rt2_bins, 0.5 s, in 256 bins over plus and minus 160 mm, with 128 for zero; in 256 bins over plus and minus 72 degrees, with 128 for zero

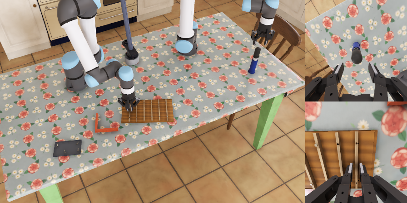R 449 -197 803, 1 0 -100, -42 -91 0, 15. L 469 694 1005, 0 1 -100, -40 -92 -1, 61. Camera 1603 -565 2151, -62 28 -73, 42 91 -1

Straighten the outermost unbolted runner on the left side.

0 128 127 123 128 128 128 255 128 128 128 128 128 128 73
